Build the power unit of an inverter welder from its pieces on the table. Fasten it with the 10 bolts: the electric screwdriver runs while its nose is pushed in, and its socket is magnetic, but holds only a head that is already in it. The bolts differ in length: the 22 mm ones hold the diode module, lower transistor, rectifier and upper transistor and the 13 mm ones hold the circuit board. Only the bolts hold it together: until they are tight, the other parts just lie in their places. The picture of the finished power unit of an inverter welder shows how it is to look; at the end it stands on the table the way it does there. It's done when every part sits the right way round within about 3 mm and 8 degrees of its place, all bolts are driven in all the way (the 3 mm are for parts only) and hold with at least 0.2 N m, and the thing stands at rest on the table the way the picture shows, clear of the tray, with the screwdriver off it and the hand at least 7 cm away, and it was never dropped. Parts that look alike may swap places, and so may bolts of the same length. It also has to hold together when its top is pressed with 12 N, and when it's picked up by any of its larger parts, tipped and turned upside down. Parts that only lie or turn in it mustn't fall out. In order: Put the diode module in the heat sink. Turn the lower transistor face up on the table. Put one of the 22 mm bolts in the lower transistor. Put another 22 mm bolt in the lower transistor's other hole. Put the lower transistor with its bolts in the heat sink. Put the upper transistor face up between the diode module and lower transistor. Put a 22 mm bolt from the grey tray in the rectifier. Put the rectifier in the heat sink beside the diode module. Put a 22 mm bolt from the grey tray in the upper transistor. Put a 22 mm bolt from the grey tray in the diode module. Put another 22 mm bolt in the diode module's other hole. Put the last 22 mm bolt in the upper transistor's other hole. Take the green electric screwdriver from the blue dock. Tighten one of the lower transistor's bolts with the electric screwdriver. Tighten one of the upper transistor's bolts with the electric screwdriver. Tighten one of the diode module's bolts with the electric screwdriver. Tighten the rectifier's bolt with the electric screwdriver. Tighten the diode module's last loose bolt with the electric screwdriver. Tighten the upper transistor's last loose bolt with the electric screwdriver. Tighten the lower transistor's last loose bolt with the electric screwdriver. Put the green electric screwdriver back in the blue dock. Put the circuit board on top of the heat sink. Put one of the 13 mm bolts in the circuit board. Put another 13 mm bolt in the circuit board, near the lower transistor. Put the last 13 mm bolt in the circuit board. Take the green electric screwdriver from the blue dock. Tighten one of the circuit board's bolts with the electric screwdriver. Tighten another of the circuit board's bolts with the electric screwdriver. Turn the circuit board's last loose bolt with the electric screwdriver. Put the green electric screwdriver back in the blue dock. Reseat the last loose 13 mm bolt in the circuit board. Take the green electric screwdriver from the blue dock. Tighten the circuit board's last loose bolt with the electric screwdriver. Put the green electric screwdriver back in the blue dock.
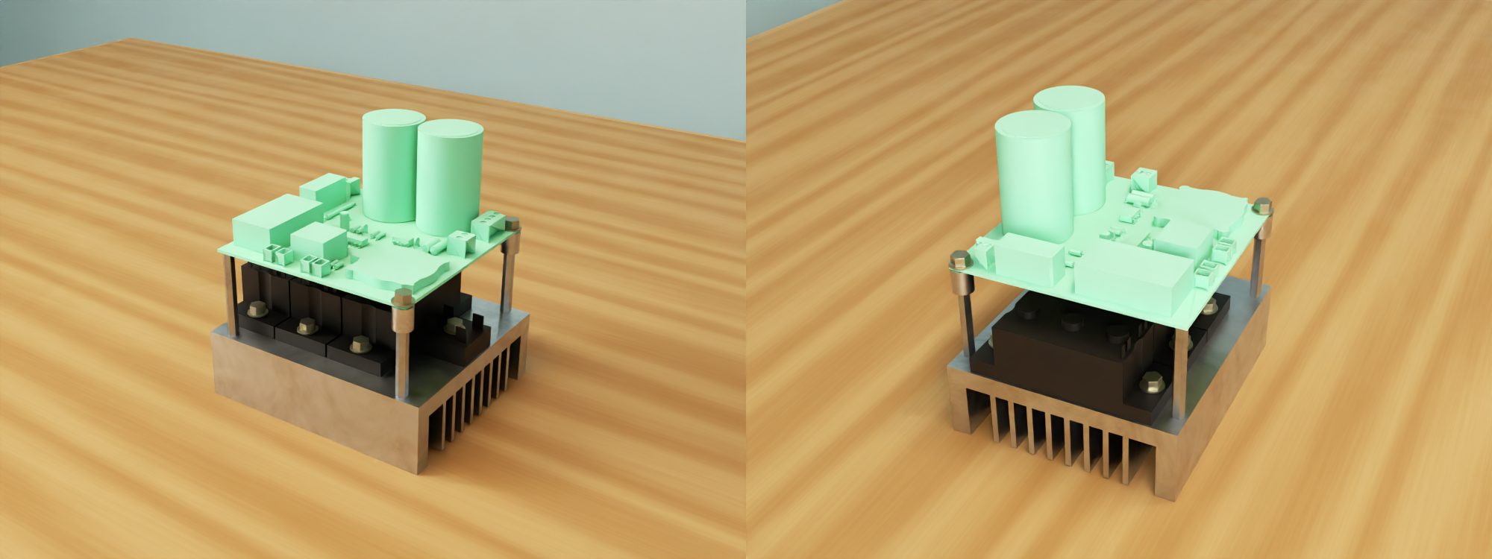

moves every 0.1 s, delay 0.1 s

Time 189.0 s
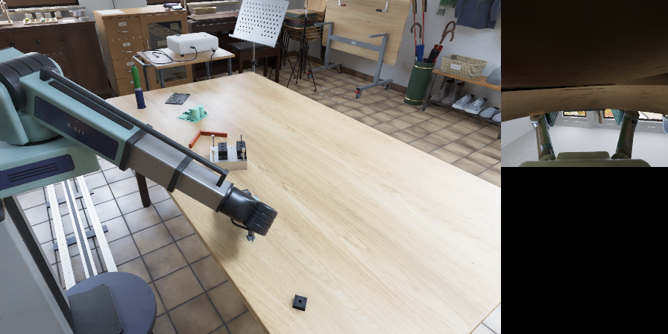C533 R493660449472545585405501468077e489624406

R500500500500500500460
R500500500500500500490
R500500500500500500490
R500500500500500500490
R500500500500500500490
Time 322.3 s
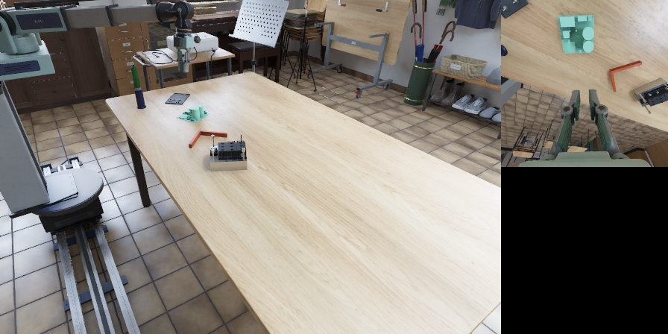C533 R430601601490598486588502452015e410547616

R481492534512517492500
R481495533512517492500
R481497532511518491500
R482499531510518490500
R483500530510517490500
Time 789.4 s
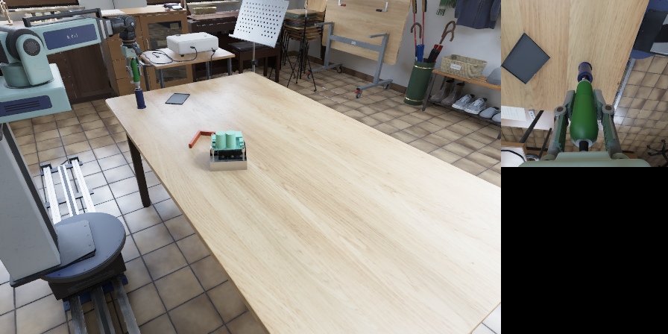C533 R360619647501600503427503432031e349562623

R505451500
R511452499
R523453495
R534454491
R542455486
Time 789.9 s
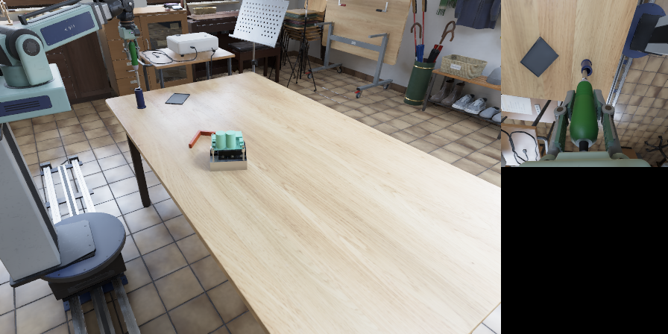C533 R363599646501600503427503432031e352546623

R546457481
R548464475
R549471470
R549478465
R548483461
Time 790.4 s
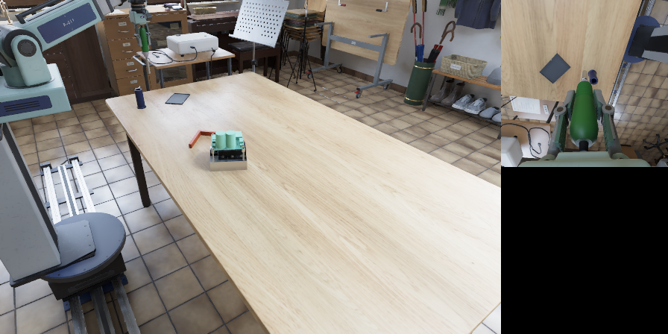C533 R382582638501600504427503432031e368532617

R548487458
R548490456
R548492456
R547493456
R546495455
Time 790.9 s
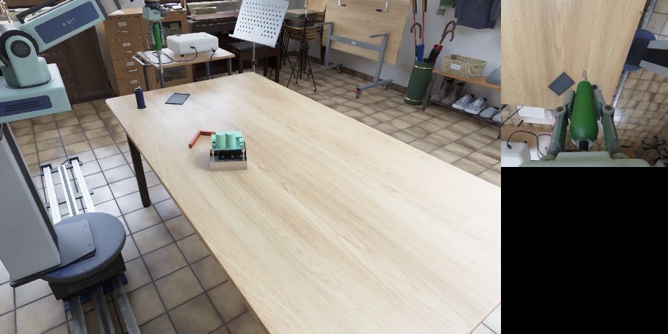C533 R402577620501600504427503431031e385527603

R544498455
R544500454
R545502454
R545502454499501499500
R545502454
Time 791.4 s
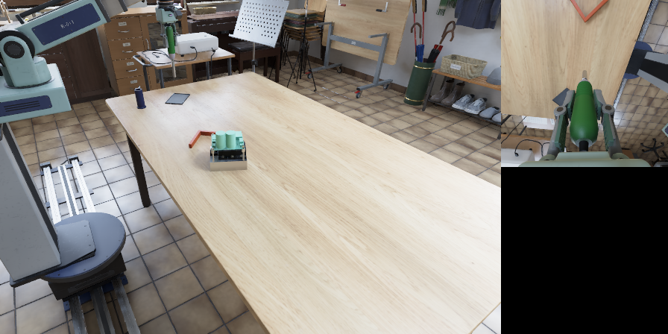C533 R421576601501600504427503432031e401526588

R545501454
R547500453
R547498453
R546498453
R545498453
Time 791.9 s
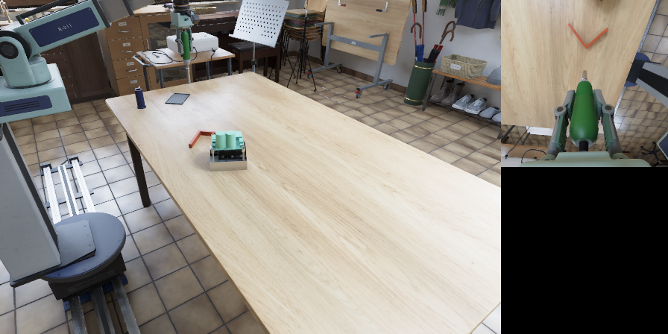C533 R440577581501600503427503432031e418526572

R544499454
R545500455
R545501455499500500500
R545500454
R545498452
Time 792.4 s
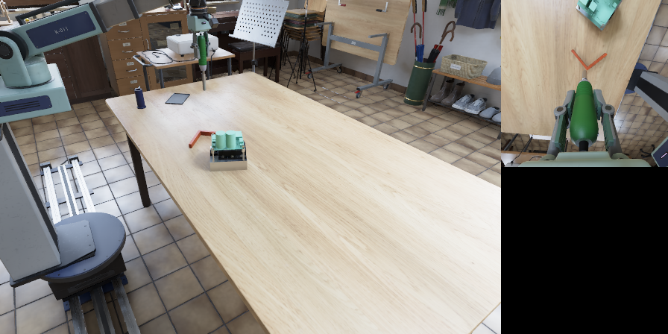C533 R459577561501600503427503432031e436526557

R545497453
R545499454
R545501455
R545503453499500499500
R543505451
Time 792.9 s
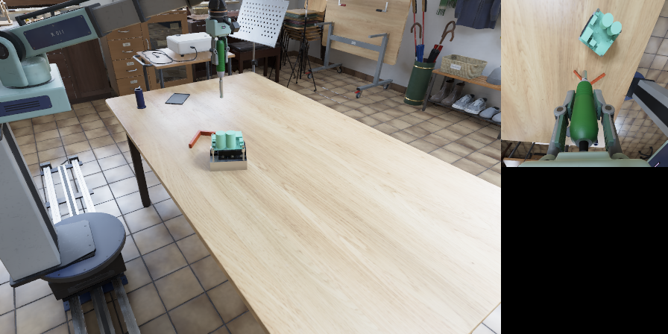C533 R478577542501600503427502432031e455525540

R541506450
R538511449
R535516447
R527525448
R519532452
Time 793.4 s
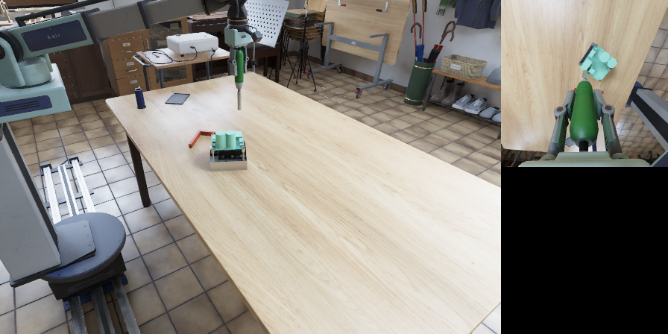C533 R494581520501600502427502432031e471528522

R507539458
R499543464
R495539473
R495530482
R497519491
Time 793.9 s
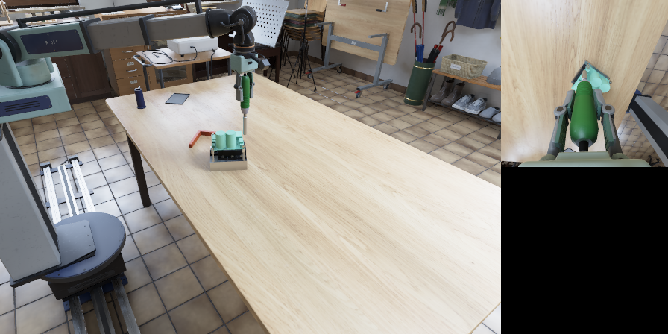C533 R498597503502600502427503432031e475542507

hold
hold
hold
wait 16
R499501500
R498503499501500500500
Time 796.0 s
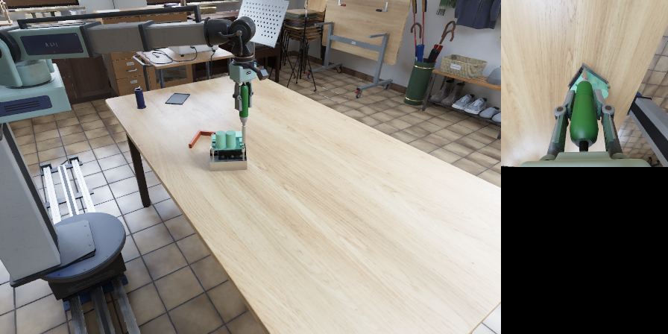C533 R497602501502600502427502432031e474546505

R498505499
R499506499
R499506500
R500505500
R500504500
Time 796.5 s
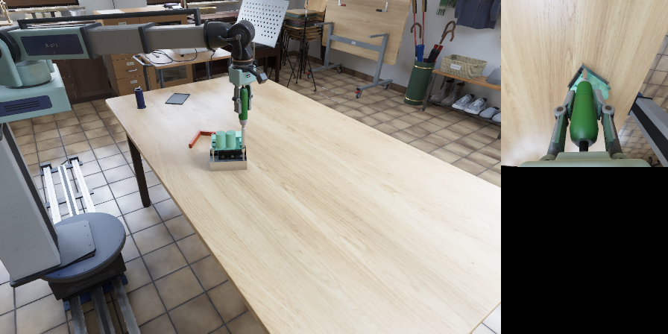C533 R497605500502600503427503432031e473548504

R500503500
R500503500
R500504500
hold
R500504500
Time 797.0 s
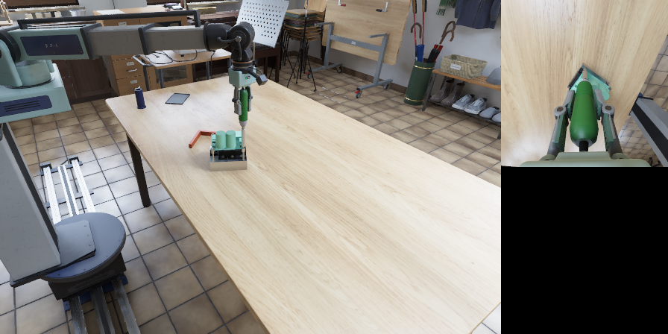C533 R497606500502600503427503432031e473550504

hold
hold
hold
hold
hold
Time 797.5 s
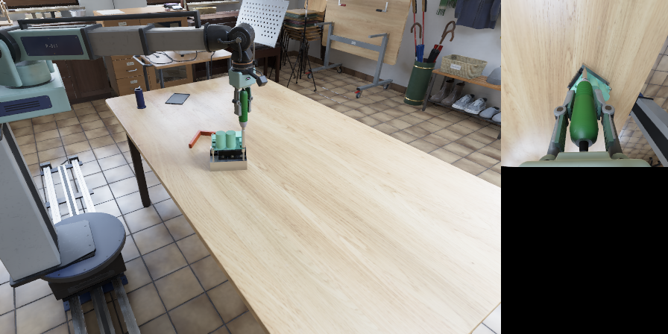C533 R497606501502600503427503432031e473550504

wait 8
R500502500
hold
R500503500
hold
hold
R500503500
hold
hold
R500503500
hold
R500504500
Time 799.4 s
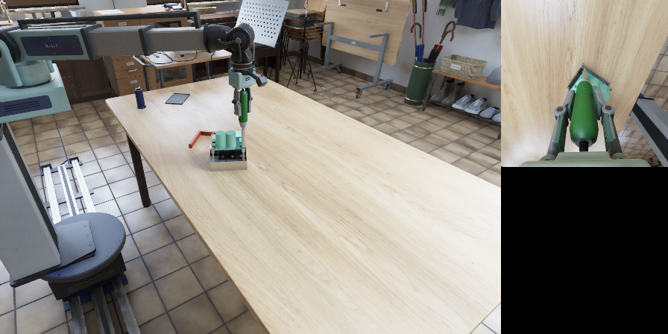C533 R497607501502600503427503432031e473551504

hold
R500504500
hold
R500504500
hold
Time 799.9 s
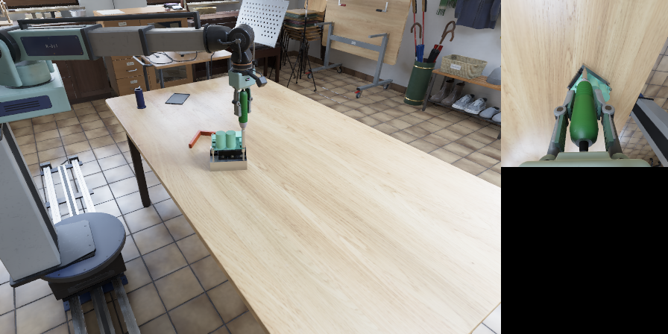C533 R497607501502600503427503432031e473551504

R500504500
R500504500
hold
R500504500
R500505500
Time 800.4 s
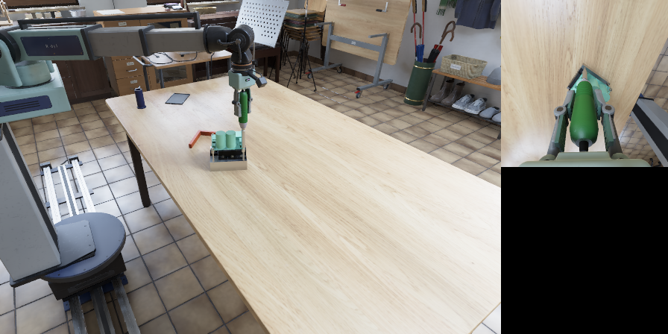C533 R497607501502600503427503432031e473551504

hold
hold
hold
R500505500
hold
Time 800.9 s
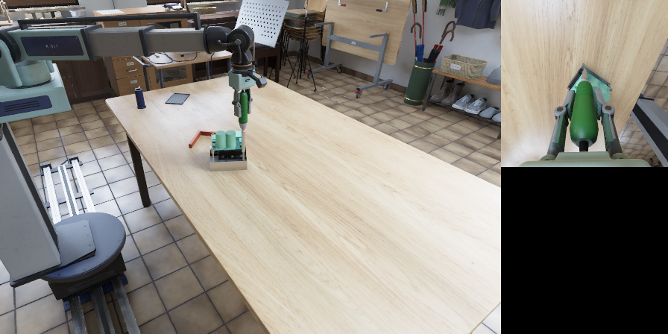C533 R497608501502600503427503432031e473552504

hold
hold
hold
hold
R500504500
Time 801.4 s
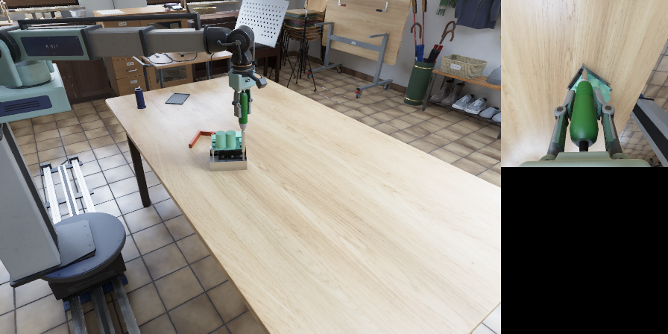C533 R497608501502600503427503432031e473552504

hold
hold
hold
hold
hold
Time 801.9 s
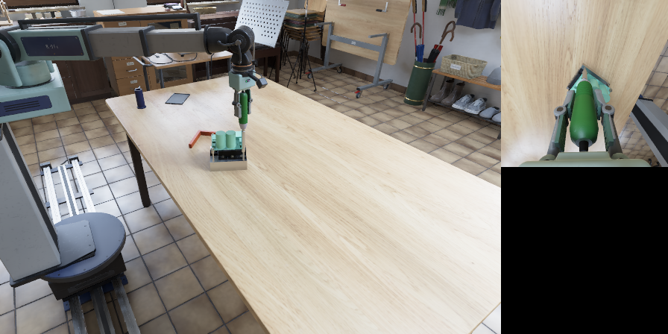C533 R497608501502600503427503431030e473552504

hold
hold
hold
hold
hold
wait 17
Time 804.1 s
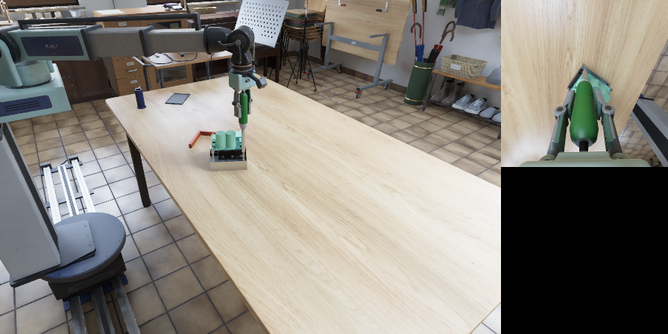C533 R497608501502600503427503432030e473552504

hold
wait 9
R500496499
R500485499
R499475507
R498467522
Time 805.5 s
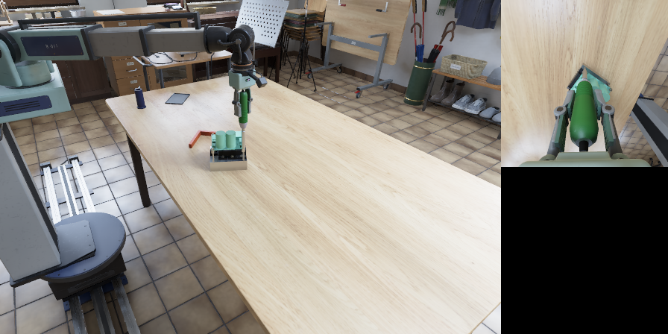C533 R497607501502600503427503432030e473551504

R495469540
R491478554
R483486559
R474490559
R467492556
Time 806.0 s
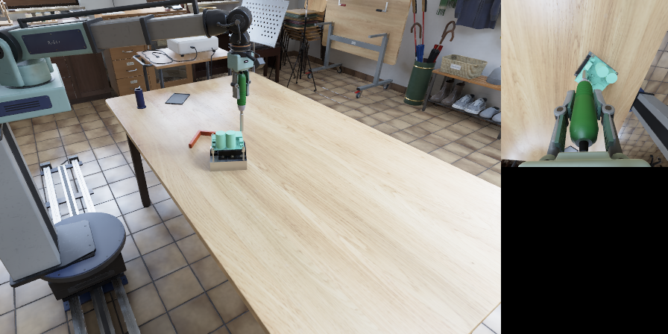C533 R494596516502600502427503432030e471541518

R462492552
R459494549
R458496547
R457498547
R456498548
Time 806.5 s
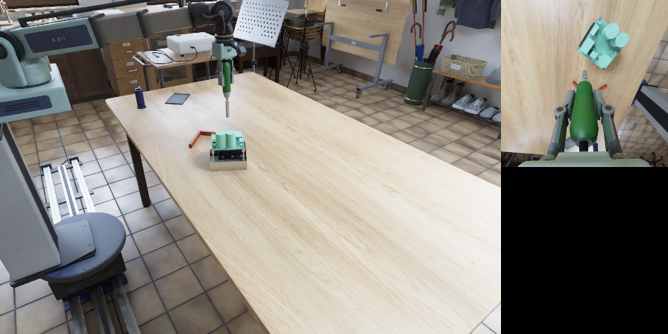C533 R479594538502600502427503432030e455540537

R454499549
R453501549
R454502549
R456501548
R457500548
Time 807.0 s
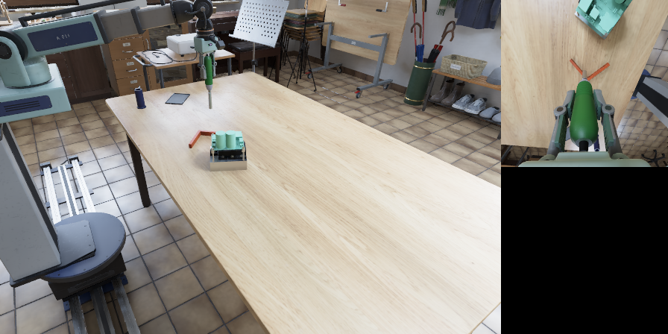C533 R460594559502600502427503432030e437540555

R458500547
R458500546
R457499546
R456498547
R455497548
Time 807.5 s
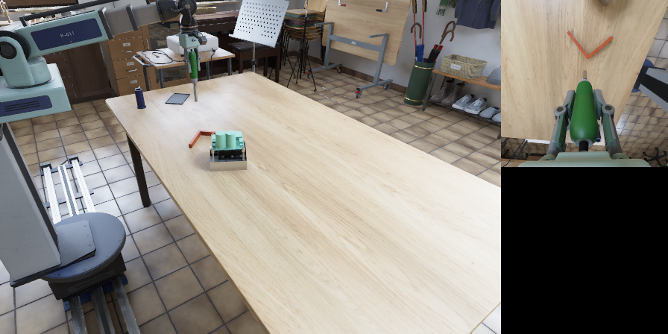C533 R443594579502600502427503432030e420541571

R454498548
R454499546
R454499545
R455498545
R454498545
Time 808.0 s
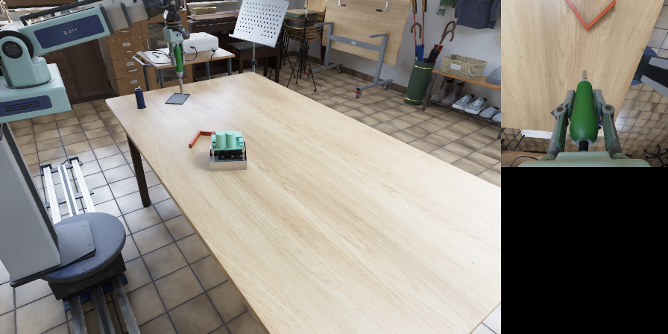C533 R424594599502600502427503432030e403541587

R452499545
R451501544
R451502543
R451503542
R451504541500500501500
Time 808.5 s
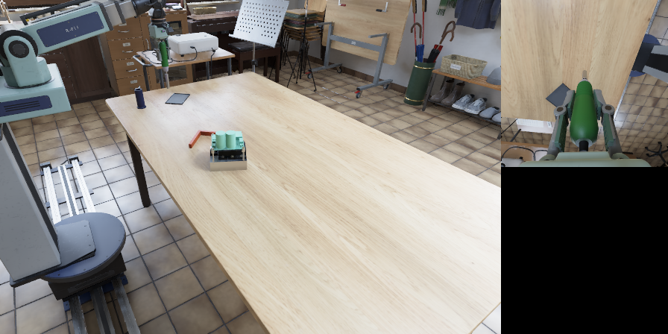C533 R404594618502600502427503432030e386541602

R449505540
R448504541
R446505538
R445505533
R445507527
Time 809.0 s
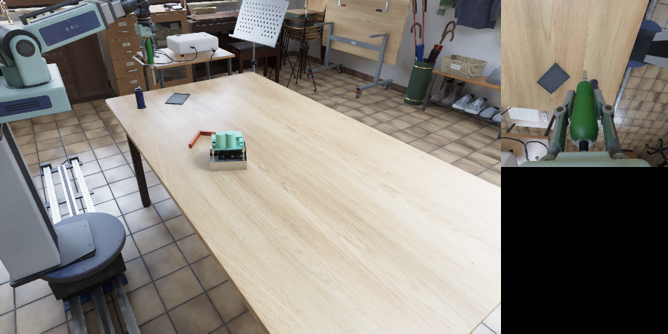C533 R383596636502600502427502432030e368543616

R446507523
R455509518
R467511513
R482510507
R492506503
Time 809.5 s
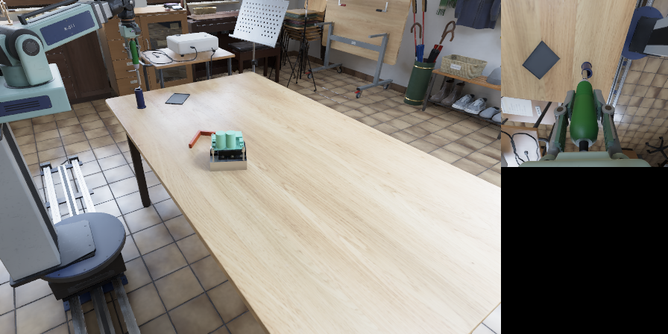C533 R363600646502600502427503432030e351546623

hold
hold
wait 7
R499502500
R498507500
R498513500
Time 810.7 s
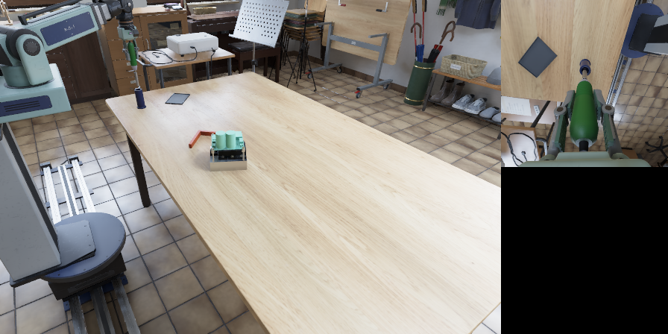C533 R361602646501600502427502432030e350548624

R499517500
R499523500
R500531500
R500538500
R500541500
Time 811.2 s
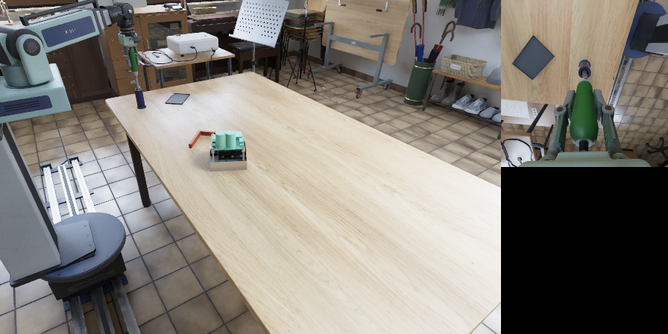C533 R360610647501600502427502432030e349554624

R500538500
R499531500
R500522500
hold
R500504499
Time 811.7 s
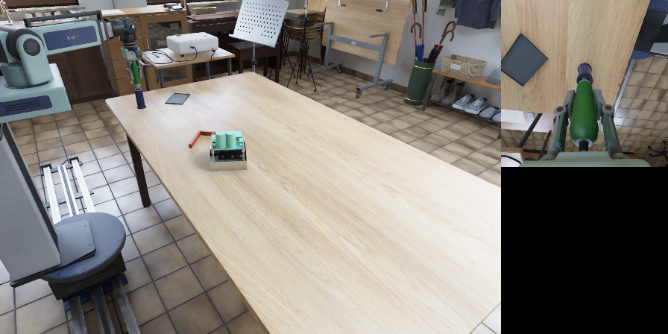C533 R360625647501600502427502432030e349567624

hold
hold
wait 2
R500501500
R500503500
R500505500
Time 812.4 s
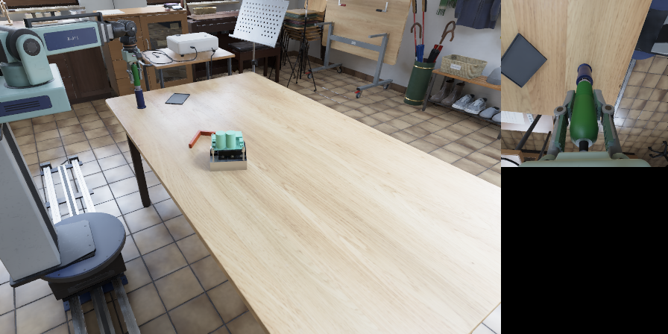C533 R360627646501600502427502432030e349568623

R500505500
R500505500
R500505500
R500504500
R500499500
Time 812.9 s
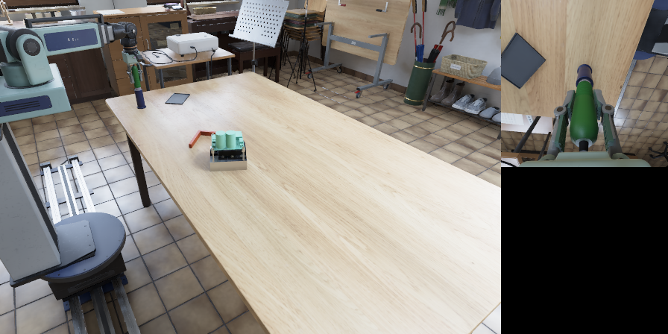C533 R360629646501600502427502432030e349569623

hold
hold
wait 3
R500500500500500500517
hold
hold
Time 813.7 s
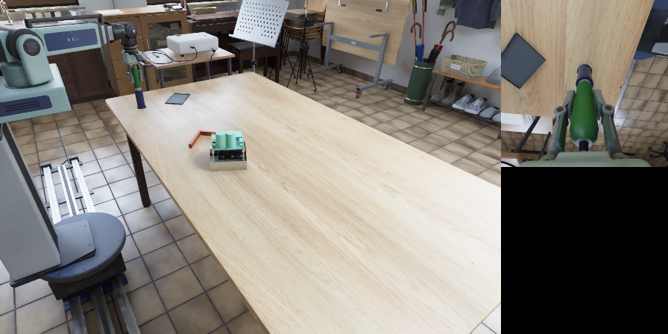C533 R360629646501600502427502432034e349569623

hold
hold
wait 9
R500498500
R500488500
R500475500
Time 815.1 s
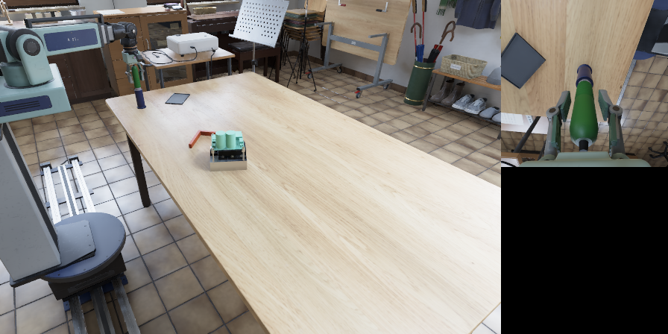C533 R360629646501600502427502432048e349569623

R500462500
R500454500
R500451500
R500451500
R500458500
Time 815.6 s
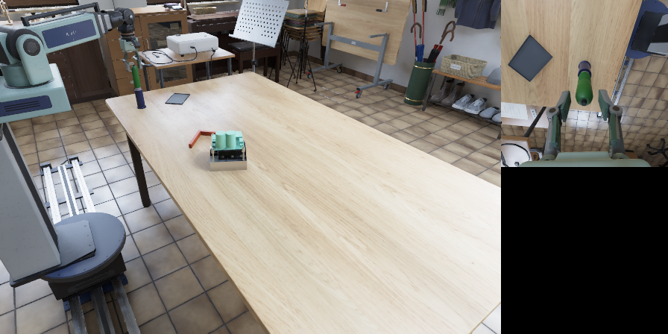C533 R360612646501600502427503432048e349558623

R500468500
R500481500
hold
hold
hold
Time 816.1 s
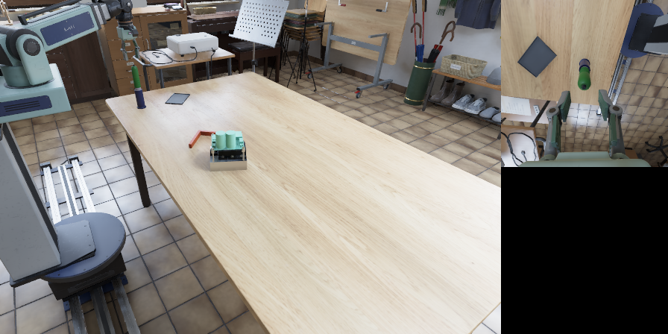C533 R360601646501600502427502432048e349548624

hold
hold
hold
hold
hold
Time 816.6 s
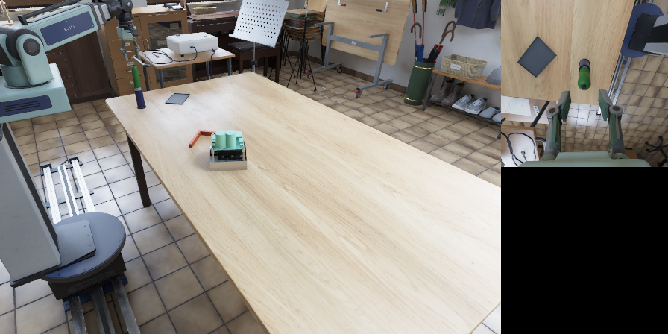C533 R360601646501600502427502432048e349548624

hold
hold
hold
hold
hold
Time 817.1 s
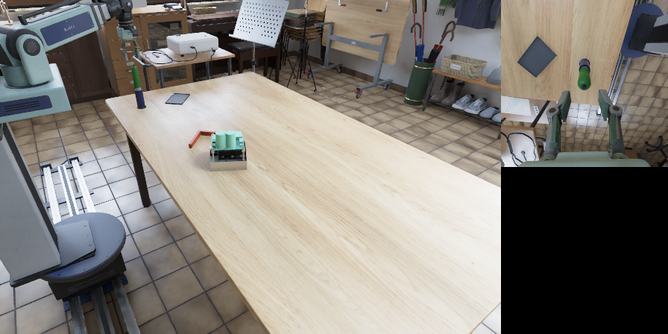C533 R360601646501600502427502432048e349548624

done
